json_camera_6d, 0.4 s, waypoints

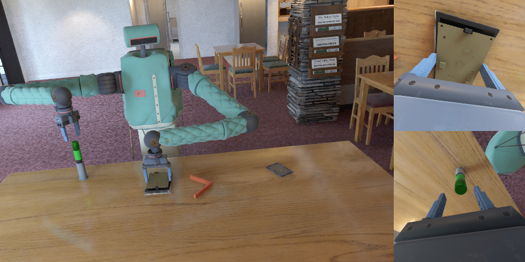R -621 25 1590, 9 92 38, 45 -38 81, 66. L -188 233 1554, 7 92 38, -100 7 2, 102. Base. Camera 828, -8 -92 -38
{"right": {"position": [-0.621, 0.025, 1.590], "rotation": [-0.891, -0.100, 0.443, 0.446, -0.377, 0.812], "gripper": 0.066}, "left": {"position": [-0.188, 0.233, 1.554], "rotation": [0.005, 0.381, -0.925, -0.998, 0.066, 0.022], "gripper": 0.102}, "base": [0.000, 0.000, 0.000]}

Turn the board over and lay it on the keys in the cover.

{"right": {"position": [-0.621, 0.025, 1.590], "rotation": [-0.891, -0.100, 0.443, 0.446, -0.377, 0.812], "gripper": 0.066}, "left": {"position": [-0.188, 0.229, 1.553], "rotation": [0.005, 0.380, -0.925, -0.998, 0.065, 0.021], "gripper": 0.098}, "base": [0.000, 0.000, 0.000]}
